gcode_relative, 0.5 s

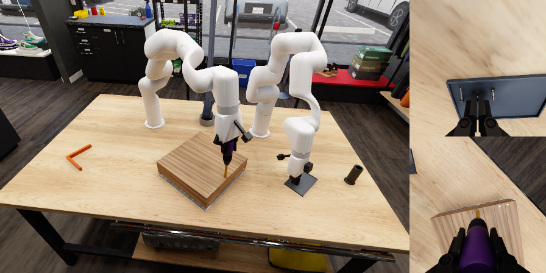R 528 127 268, 13 12 -98, 68 -73 0, 36. L 445 461 30, 12 12 -98, -70 72 0, 2. Camera 1147 87 807, -78 -7 -63, -11 99 3

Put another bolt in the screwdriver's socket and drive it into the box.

T1 G91 G1 X0.0 Y0.1 Z-1.1 A0.0 B0.0 C0.0 S0.0
T2 G91 G1 X-2.0 Y-1.1 Z0.2 A-2.3 B2.3 C-0.1 S0.0
